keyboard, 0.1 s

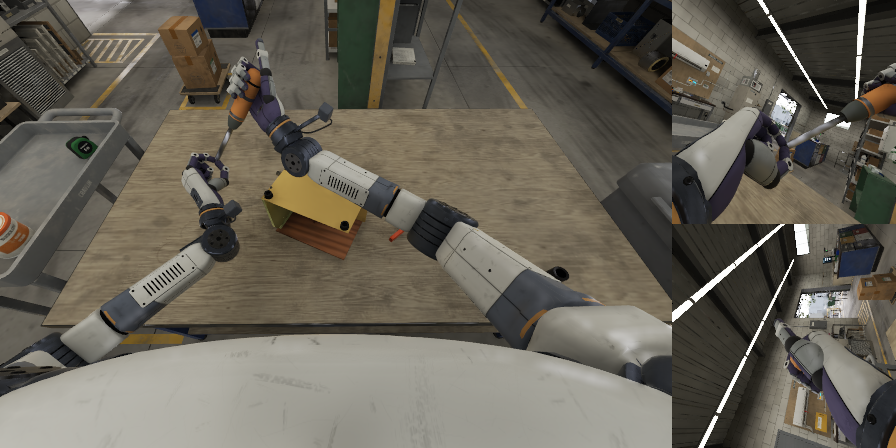R -208 220 495, -67 -73 -8, -14 3 99, 0, tips 67 94 79, 21 39 76, 5 34 71, -11 31 68, -28 42 74. L -297 426 457, 14 13 98, 79 59 -19, 0, tips 18 -40 107, 19 -53 107, 7 -44 65, -10 -43 58, -21 -41 52. Base. Head 0 58. Camera 718, 0 85 53, 100 0 0

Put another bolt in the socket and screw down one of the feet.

R> ring 1 -1 -1 L> s1 k2 q2 l1
